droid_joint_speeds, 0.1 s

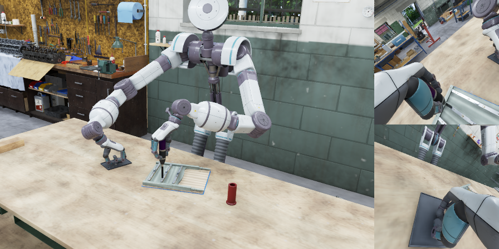R joints 75 23 -71 49 96 -96 -122, 727 -178 769, 0 0 -100, -81 59 -1, 0, tips 24 44 133, 27 73 135, 8 54 92. L joints 53 35 -39 104 33 -78 29, 734 153 924, -3 1 -100, -98 21 3, 23, tips 20 -30 153, 34 -71 154, 8 -75 154. Torso joints 526. Base. Camera 1921 1086 1608, -79 -52 -33, -56 83 3

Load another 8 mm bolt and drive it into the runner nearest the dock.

[-0.02, 0.00, 0.00, -0.02, -0.01, 0.01, -0.03, 1.00, 0.000, 0.000, 0.000, 0.000, 0.000, 0.000, 0.000, 0.000, 0.000, 0.00, -0.01, -0.01, 0.01, -0.01, -0.01, 0.01, 0.94, 0.000, 0.000, 0.000, 0.000, 0.000, 0.000, 0.000, 0.000, 0.000, 0.000, 0.000, 0.000, 0.00]
